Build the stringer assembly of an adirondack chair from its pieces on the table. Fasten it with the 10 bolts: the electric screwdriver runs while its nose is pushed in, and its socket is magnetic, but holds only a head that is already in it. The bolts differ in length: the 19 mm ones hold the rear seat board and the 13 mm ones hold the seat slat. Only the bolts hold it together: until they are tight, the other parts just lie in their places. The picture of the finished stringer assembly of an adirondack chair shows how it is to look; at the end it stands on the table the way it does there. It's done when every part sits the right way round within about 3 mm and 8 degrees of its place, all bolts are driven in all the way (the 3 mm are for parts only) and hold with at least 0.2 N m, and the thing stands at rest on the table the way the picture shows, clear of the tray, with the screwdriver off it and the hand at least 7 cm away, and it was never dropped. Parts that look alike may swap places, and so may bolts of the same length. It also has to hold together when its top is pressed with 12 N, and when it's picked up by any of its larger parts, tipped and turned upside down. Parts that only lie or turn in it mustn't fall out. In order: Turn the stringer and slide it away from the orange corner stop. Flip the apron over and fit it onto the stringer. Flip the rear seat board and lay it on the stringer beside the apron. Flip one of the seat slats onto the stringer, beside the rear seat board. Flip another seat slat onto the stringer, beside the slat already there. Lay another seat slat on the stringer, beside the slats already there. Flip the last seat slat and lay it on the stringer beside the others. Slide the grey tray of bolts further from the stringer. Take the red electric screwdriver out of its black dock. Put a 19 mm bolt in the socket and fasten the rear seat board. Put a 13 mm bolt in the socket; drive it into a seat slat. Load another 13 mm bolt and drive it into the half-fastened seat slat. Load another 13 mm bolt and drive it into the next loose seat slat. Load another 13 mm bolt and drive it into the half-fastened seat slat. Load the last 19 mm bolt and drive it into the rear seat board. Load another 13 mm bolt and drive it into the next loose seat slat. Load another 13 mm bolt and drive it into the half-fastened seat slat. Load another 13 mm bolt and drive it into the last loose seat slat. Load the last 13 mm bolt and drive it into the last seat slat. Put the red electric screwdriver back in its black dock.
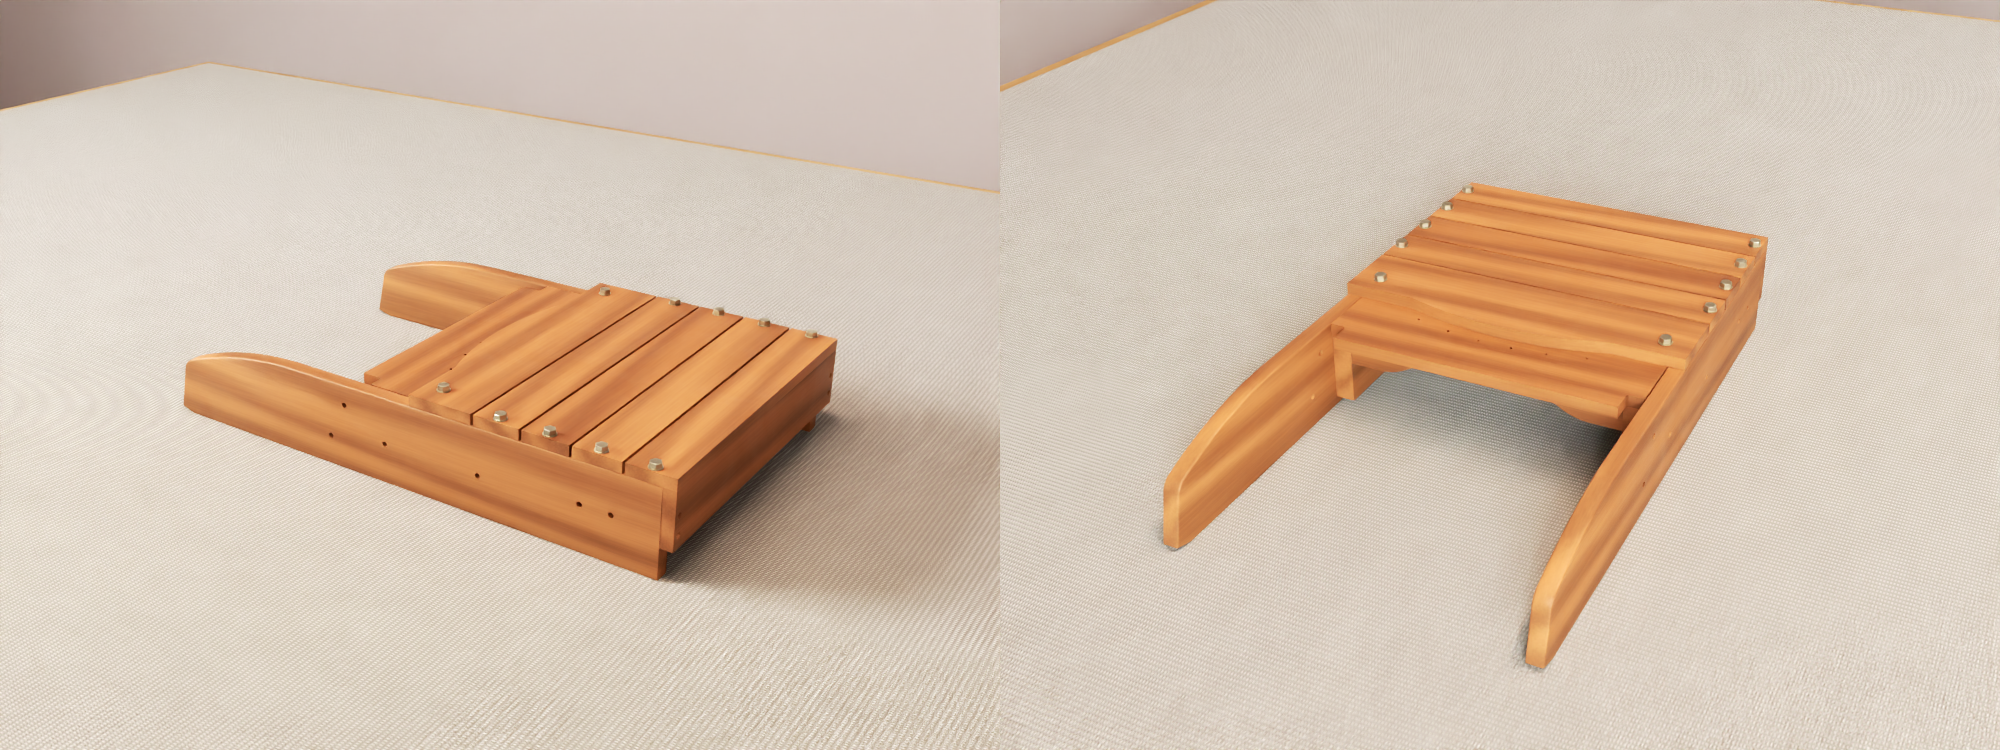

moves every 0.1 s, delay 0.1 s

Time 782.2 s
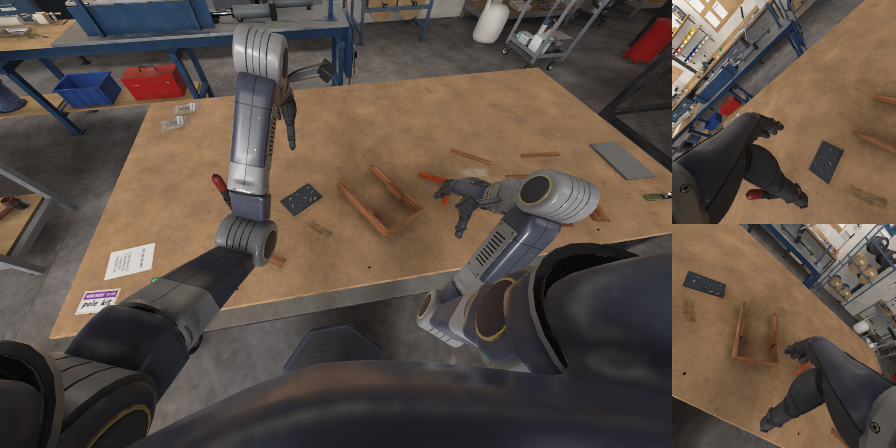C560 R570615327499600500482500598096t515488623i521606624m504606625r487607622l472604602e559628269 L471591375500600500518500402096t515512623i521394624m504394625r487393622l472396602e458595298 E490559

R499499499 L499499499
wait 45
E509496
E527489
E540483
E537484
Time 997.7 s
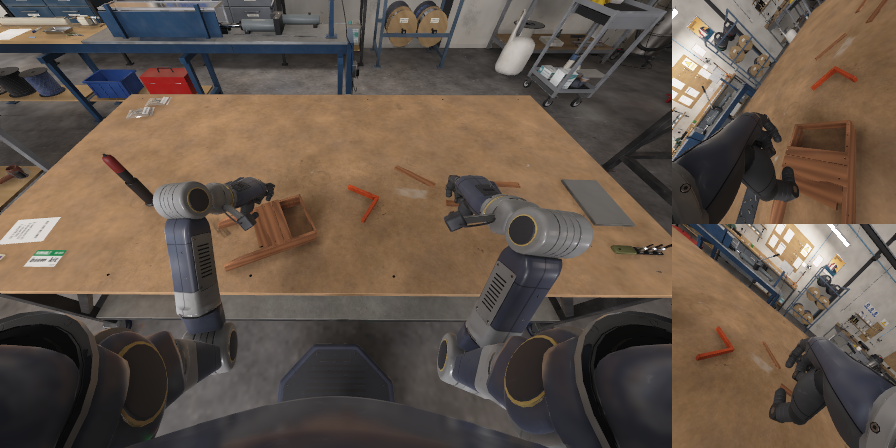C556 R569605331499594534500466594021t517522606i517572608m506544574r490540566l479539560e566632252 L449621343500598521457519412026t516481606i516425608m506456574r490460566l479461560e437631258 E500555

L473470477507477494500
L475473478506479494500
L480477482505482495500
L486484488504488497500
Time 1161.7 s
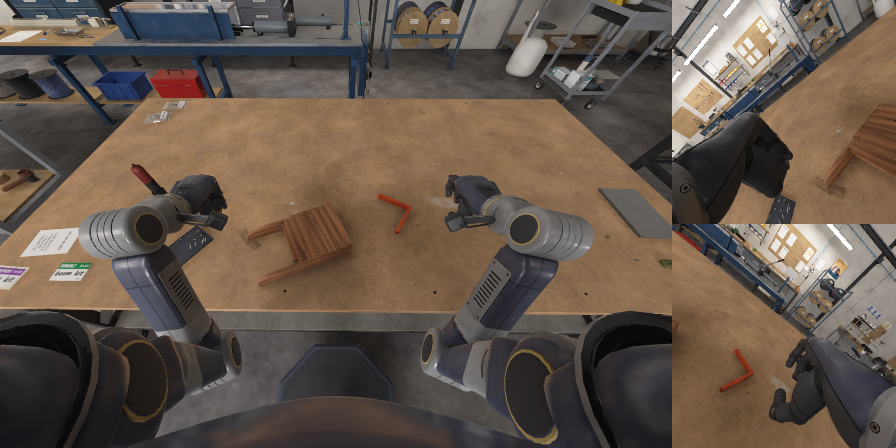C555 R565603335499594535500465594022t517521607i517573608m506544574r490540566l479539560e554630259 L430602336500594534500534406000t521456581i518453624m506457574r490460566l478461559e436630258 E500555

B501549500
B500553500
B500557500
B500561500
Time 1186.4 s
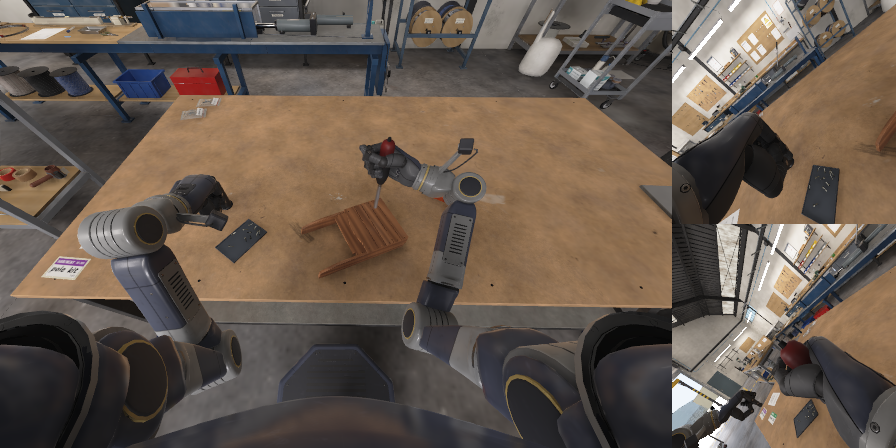C555 R513581351403496476477494597000t534565602i520538568m505537568r491532565l479530562e550627274 L433602338500594534501534406000t521456581i518453624m506457574r490460566l478461559e440630260 E500555

hold
Rl500509485
Rt499509494
Rm500506487
hold
Ri501507485
hold
hold
Rm501506487
Rt498509494
Rl499508485
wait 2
Ri501508486
hold
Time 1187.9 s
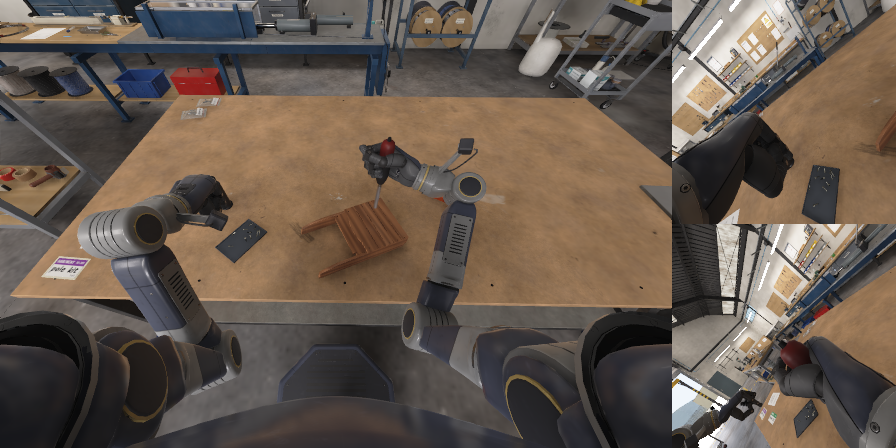C555 R513581351403496476477494597000t534565602i520538568m506537568r491532565l479530562e550627274 L433602338500594534501534406000t521456581i518453624m506457574r490460566l478461559e440630260 E500555

hold
Rm500506487
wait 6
R500497499m499506487 L500497499
R500491499e500492501 L500491499e500492500
R500484499l500509485e500484500 L500484499e501484499
R501480498r499507484e500480500 L500481498e501480498
R501483498e500483500 L501484498e501484499
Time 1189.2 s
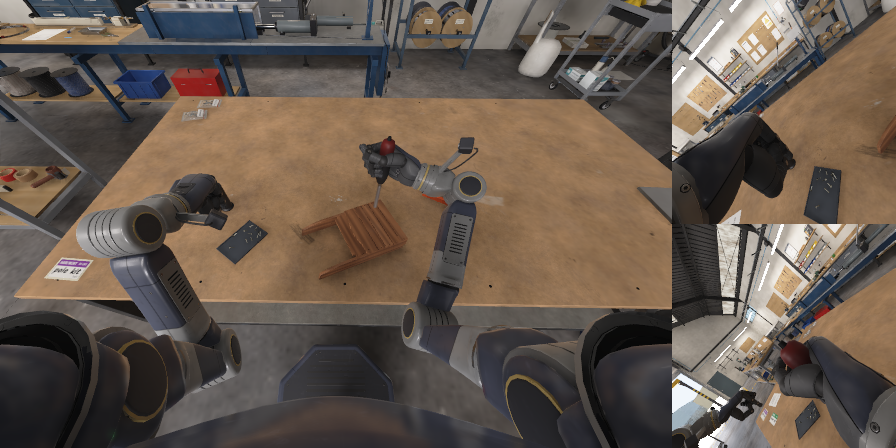C555 R513581348403496477477494597000t534565602i520538568m505537568r491532565l479530562e549628271 L433603335500594534500534406000t521456581i518453624m506457574r490460566l478461559e439631258 E500555

R500490498 L501491499
hold
Rm500506487
hold
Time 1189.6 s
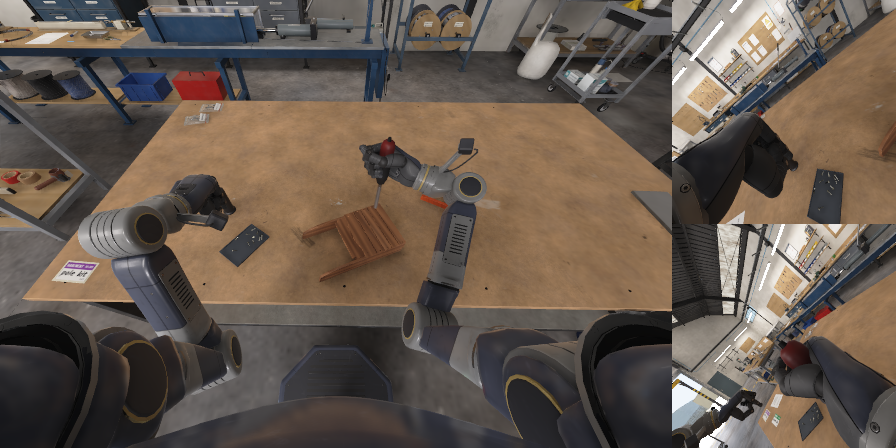C555 R511582347403496476476494597000t534565602i520538568m505537568r491532565l479531562e549628271 L432603333500594534501534406000t521456581i518453624m506457574r490460566l478461559e439631256 E500555

Rt499509494l499508485
hold
Rr500507484 Lt500500501i499497501
Rm501506487 Lt500500512i498484504
L500499499t497515535i497463504
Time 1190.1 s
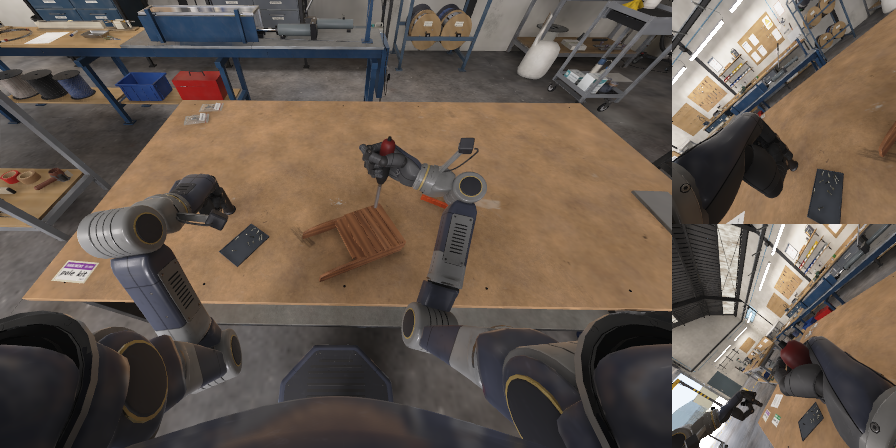C555 R511581347403496476476494597000t535565602i520538568m505537568r491532565l479530562e549628271 L432603333500594534501534406000t521456581i517453624m506457574r490460566l478461559e439631256 E500555

Lt495542542i498455501
R500499499i500508486 Lt495552530i500457496
Lt497543510l501500500
hold
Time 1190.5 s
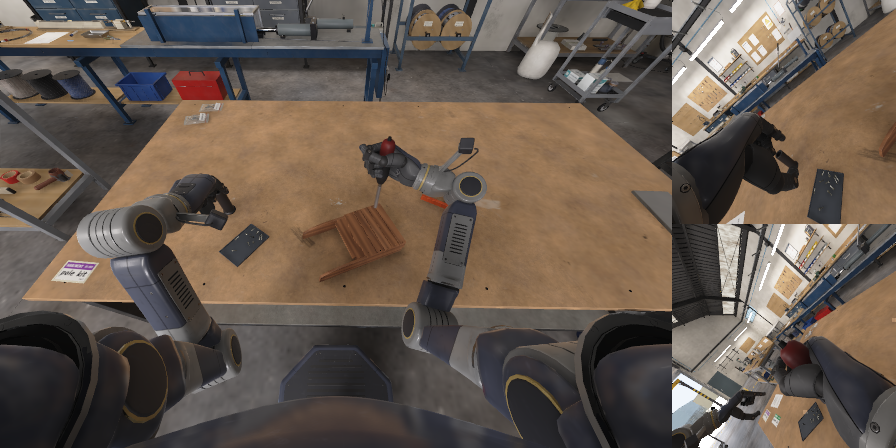C555 R511581347403496476476494597000t535565602i520538568m506537568r491532565l479530562e549628271 L432603333500594534501534406043t516490625i515408627m506457574r490460566l478461559e439631256 E500555

Lt500508498
Lt500503499
Rt498509494m500506487l500509485 Lt500490501i500507502
Lt500485501i500511502
